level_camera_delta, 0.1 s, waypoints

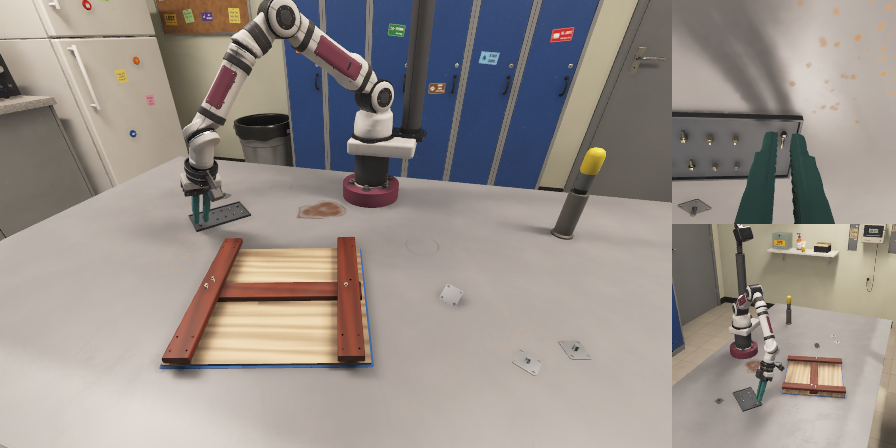R -357 399 694, -32 92 23, -81 -14 -58, 11. Camera 434, -1 52 85, 100 2 0

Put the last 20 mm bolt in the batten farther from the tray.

R493507508500500500499
